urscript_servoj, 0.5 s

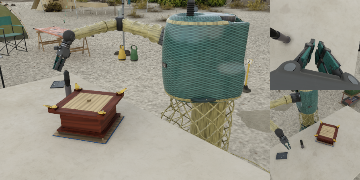R joints 106 68 71 102 -89 -56 10, 816 -409 171, 44 22 -87, 41 -91 -2, 12. Torso joints 573. Base. Camera 788 1321 661, -27 -89 -37, -96 30 -1
servoj([1.8509, 1.1805, 1.2398, 1.7809, -1.5533, -0.9706, 0.1807])
rq_move(227)
set_torso([0.573])
set_base([0.000, 0.000, 0.0000])

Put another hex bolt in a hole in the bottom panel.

servoj([1.7367, 1.2361, 1.2084, 1.6477, -1.4491, -0.7649, -0.1374])
set_torso([0.569])
set_base([0.000, 0.000, -0.0002])
